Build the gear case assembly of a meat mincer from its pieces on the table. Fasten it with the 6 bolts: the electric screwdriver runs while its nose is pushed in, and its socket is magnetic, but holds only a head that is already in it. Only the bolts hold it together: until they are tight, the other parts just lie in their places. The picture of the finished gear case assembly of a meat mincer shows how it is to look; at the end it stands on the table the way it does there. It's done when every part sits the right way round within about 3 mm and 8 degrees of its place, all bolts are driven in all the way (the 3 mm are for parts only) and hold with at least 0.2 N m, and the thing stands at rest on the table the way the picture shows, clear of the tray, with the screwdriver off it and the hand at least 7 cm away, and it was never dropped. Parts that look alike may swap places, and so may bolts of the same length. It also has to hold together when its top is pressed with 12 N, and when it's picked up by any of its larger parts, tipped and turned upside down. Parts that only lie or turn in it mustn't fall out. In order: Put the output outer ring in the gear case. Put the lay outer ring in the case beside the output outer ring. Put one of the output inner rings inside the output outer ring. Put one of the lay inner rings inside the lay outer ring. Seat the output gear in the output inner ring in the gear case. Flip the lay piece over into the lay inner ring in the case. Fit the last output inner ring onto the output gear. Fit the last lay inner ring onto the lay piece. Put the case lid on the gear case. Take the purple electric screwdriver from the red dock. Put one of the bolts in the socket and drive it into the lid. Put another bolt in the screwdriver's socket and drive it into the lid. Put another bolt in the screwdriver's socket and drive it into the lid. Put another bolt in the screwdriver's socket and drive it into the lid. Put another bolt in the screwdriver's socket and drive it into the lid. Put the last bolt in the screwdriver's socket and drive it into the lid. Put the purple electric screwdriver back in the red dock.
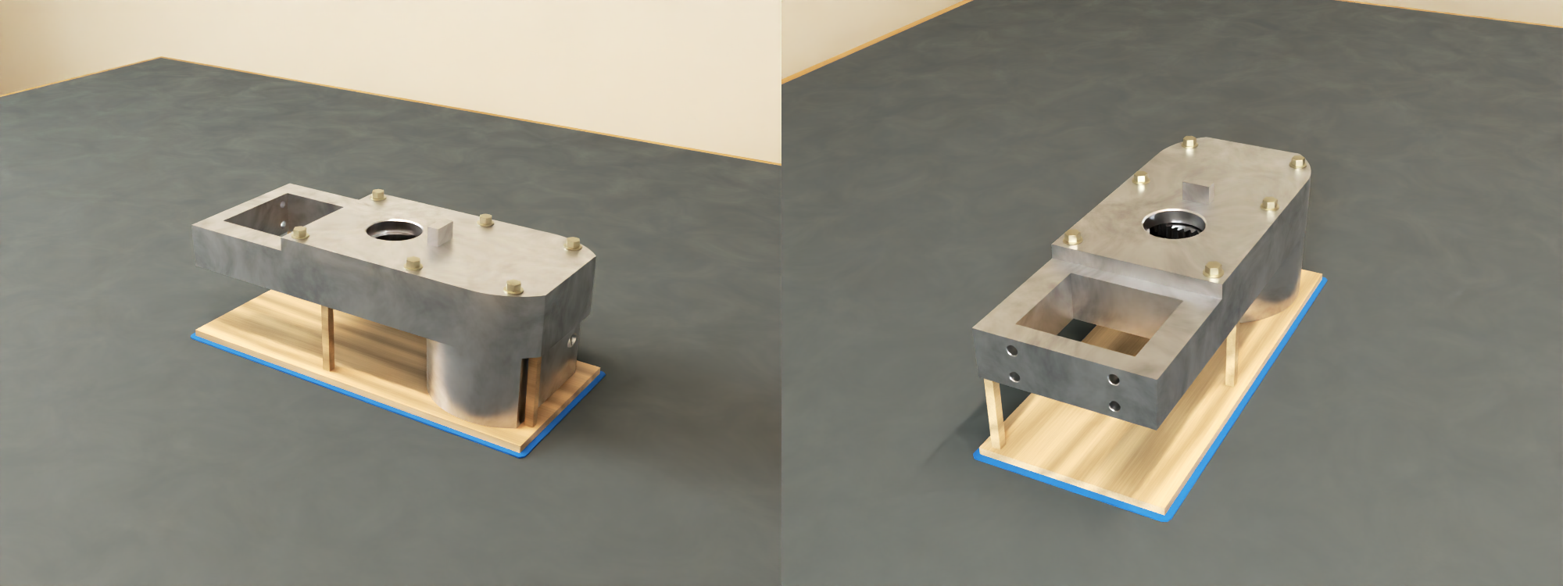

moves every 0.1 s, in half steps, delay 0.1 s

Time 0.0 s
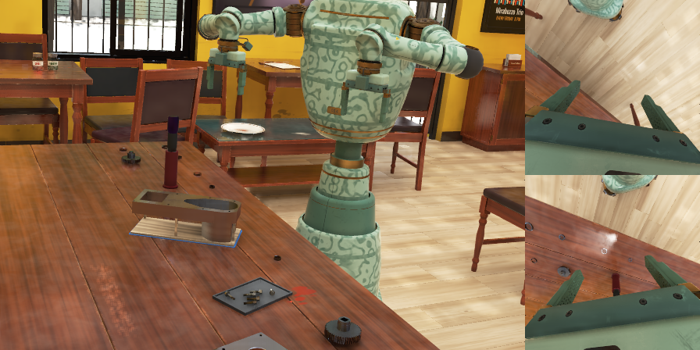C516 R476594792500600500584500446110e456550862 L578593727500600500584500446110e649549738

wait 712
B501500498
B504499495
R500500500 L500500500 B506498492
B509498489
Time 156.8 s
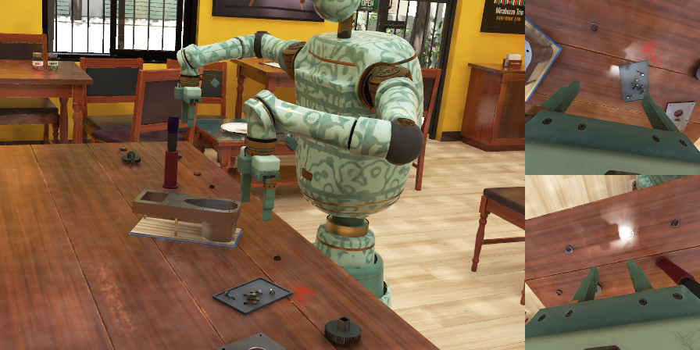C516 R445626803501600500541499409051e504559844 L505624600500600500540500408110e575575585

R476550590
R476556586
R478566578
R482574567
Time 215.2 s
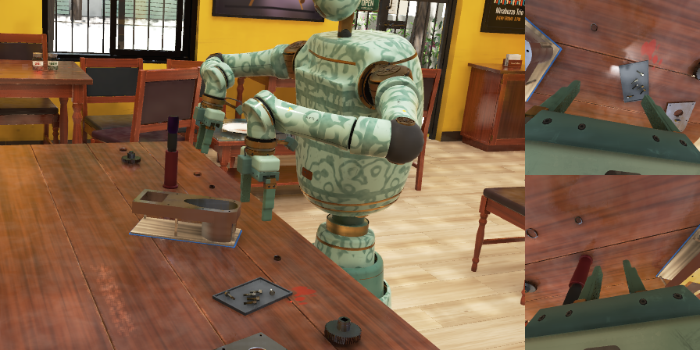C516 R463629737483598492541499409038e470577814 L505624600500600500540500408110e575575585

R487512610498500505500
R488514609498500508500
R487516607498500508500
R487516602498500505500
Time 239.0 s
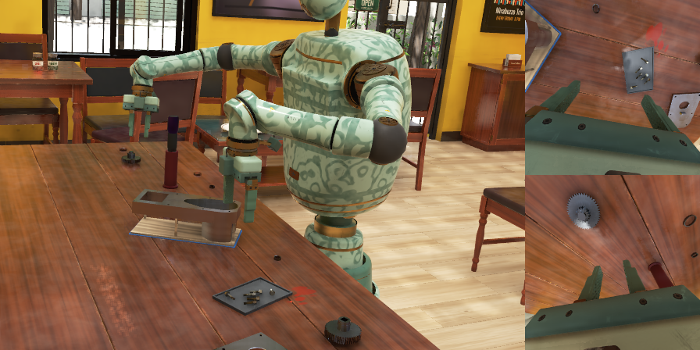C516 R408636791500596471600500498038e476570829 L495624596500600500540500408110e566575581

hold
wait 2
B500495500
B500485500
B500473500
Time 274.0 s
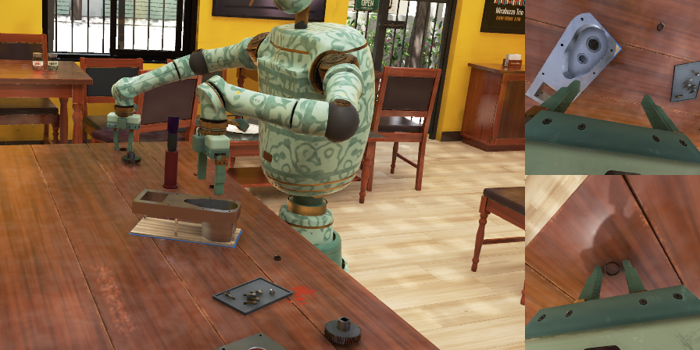C516 R385664846500600500600500498038e451581860 L477624637500600500540500408110e547575622

R500498500
R500498500500500500497
hold
R503500501500500500497
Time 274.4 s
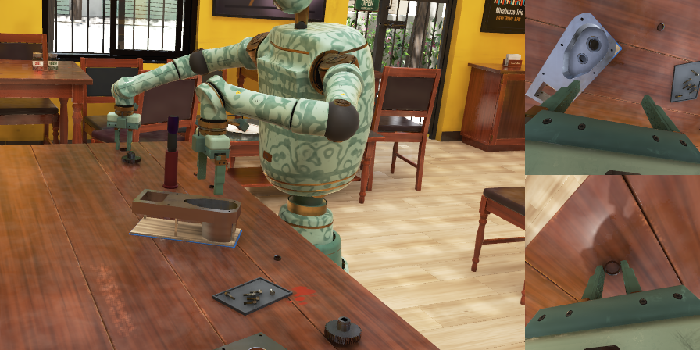C516 R385663846501600500600499498031e451581860 L477624637500600500540500408110e547575622

hold
R500500500500500500497
R500498500
hold
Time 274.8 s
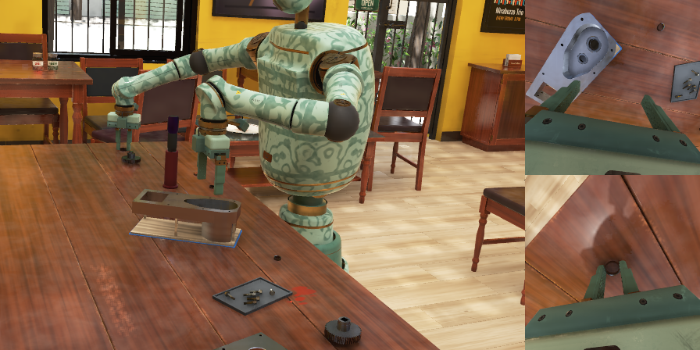C516 R385663846501600500600499498026e451581861 L477624637500600500540500408110e547575622

hold
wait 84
R500498500500500500490
R500494500500500500490
R502486499500500500490
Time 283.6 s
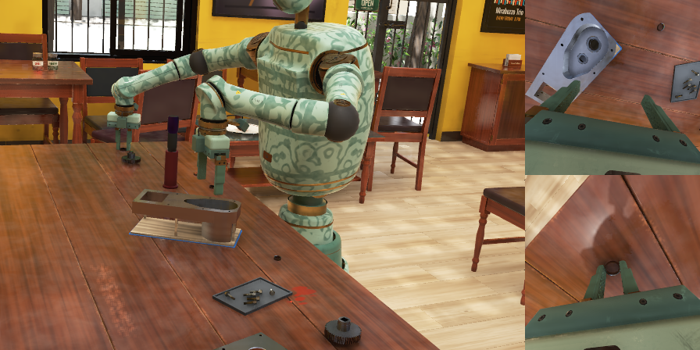C516 R385663846501600500600499498026e451581861 L477624637500600500540500408110e547575622

R508472498
R518456495
R534440491
R548430483
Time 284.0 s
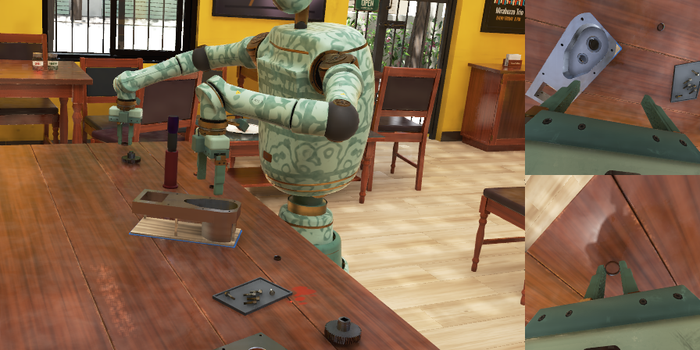C516 R388656845500600501600500498025e452578863 L477624637500600500540500408110e547575622

R561426474
R568426466
R571432455
R571436446
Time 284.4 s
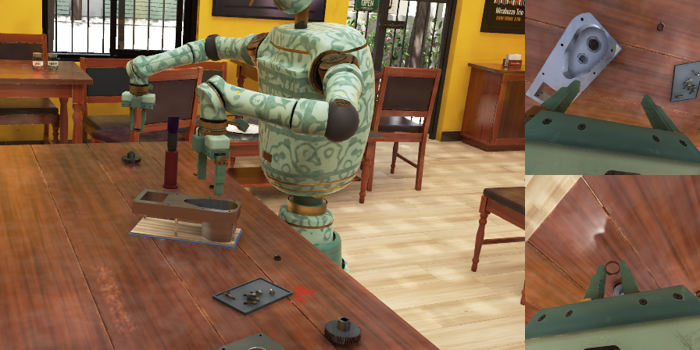C516 R400641839499600501600501498025e461568872 L477624637500600500540500408110e547575622

R571442439
R571450434
R570456428
R565460424
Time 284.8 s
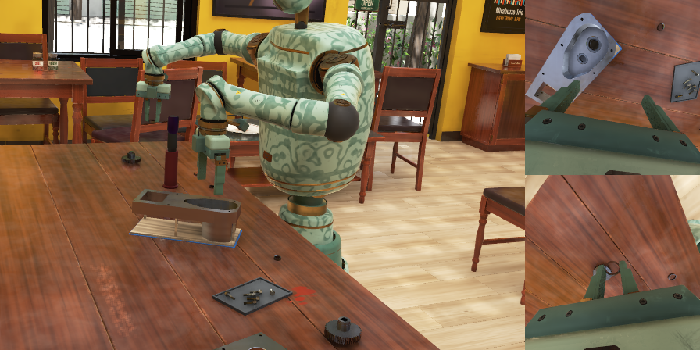C516 R415629826500600500600500498025e466563876 L477624637500600500540500408110e547575622

R564464420
R564466417
R562470414
R562474412
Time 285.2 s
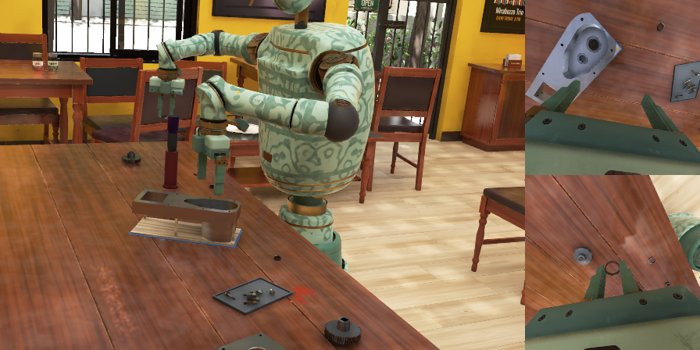C516 R428622810500600500600500498025e463564874 L477624637500600500540500408110e547575622

R559478411
R557480412e435518442
R555484409
R553486405
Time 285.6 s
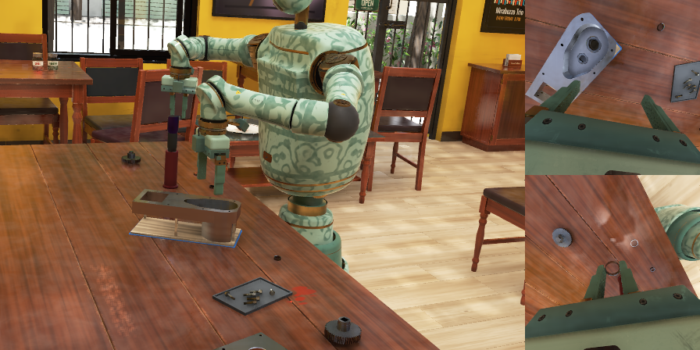C516 R440617791500600500600500498025e452569865 L477624637500600500540500408110e547575622

R551488404
R550492403
R548494399
R547496397
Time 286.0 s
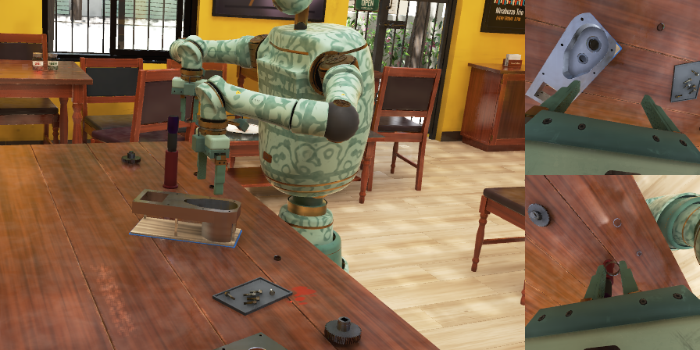C516 R451616771500600501600500498025e436570844 L477623637500600500540500408110e547575622

R547500397e465502373
R544504397
R541508396
R538510398e501510384
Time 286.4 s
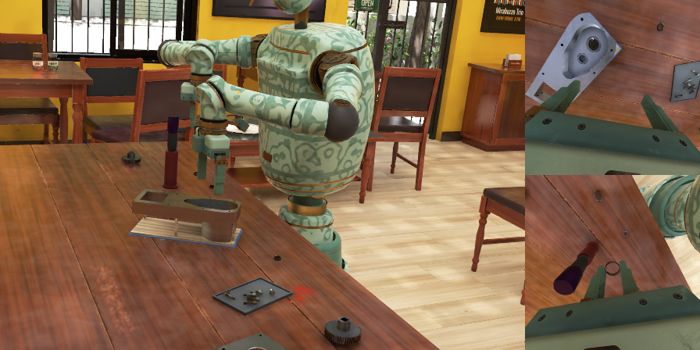C516 R460616749500600501600500498025e429570817 L477624637500600500540500408110e547575622

R532514399
R530518400
R524522398e523526403
R518528399
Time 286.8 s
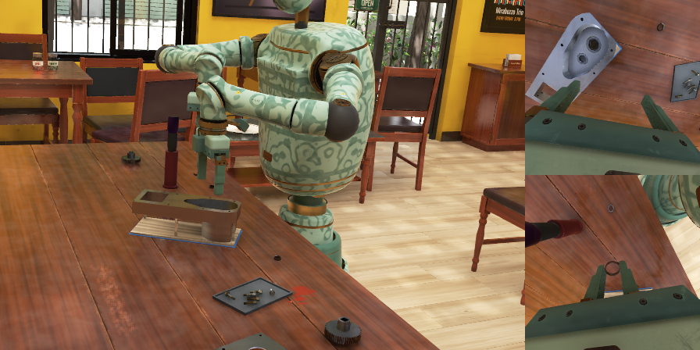C516 R467619728500600501600500498025e430571792 L477624637500600500540500408110e547575622

R510536401
R502542403
R495546412e544546438
R490546423
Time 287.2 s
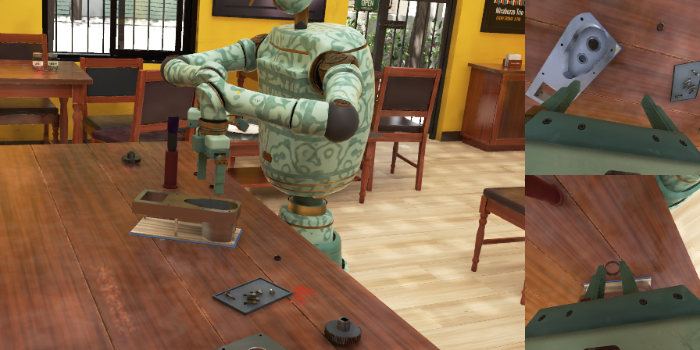C516 R469627707501600501600499498025e437577774 L477624637500600500540500408110e547575622

R488536445
R490524465
R492512481
hold
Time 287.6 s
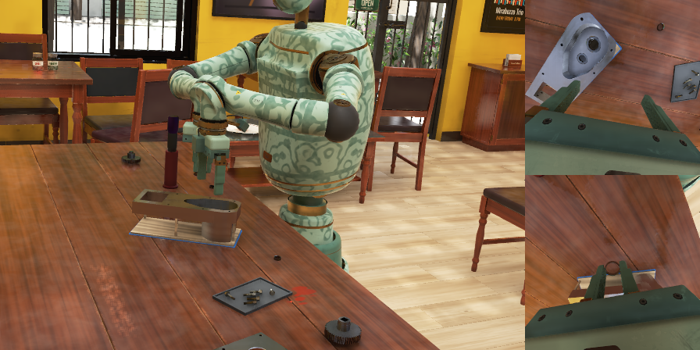C516 R468634697501600500600499498025e445584766 L477624637500600500540500408110e547575622

hold
hold
R500500500
hold
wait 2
